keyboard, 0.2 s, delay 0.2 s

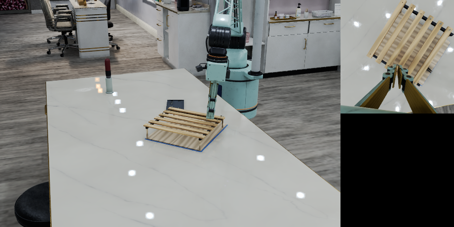R 170 668 1637, -9 99 -4, 6 5 100, 5. Base. Camera 786, 0 38 93, 100 1 0

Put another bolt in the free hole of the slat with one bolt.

> d11 f3 s1 x5
